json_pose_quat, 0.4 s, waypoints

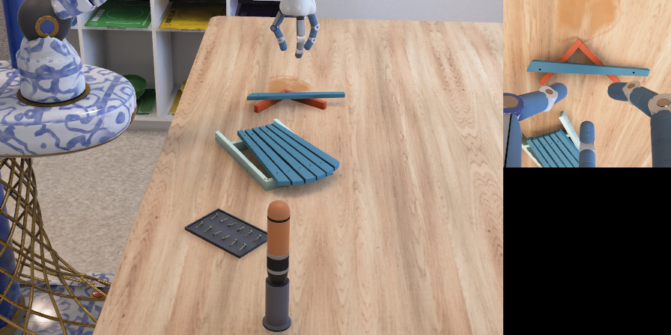R 586 319 157, 0 0 -100, 95 -33 0, 52, tips 0 -33 147, 29 17 146, -29 17 146. Base. Camera 634 -1666 903, -7 87 -48, 100 8 0
{"arm": {"position": [0.586, 0.319, 0.157], "rotation": [0.002, -0.814, -0.580, 0.002], "gripper": 0.052, "thumb": [0.000, -0.033, 0.147], "index": [0.029, 0.017, 0.146], "middle": [-0.029, 0.017, 0.146]}, "base": [0.000, 0.000, 0.000]}

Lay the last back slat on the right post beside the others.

{"arm": {"position": [0.578, 0.322, 0.100], "rotation": [-0.006, -0.833, -0.554, 0.002], "gripper": 0.025, "thumb": [0.000, -0.020, 0.144], "index": [0.015, 0.009, 0.142], "middle": [-0.014, 0.008, 0.142]}}
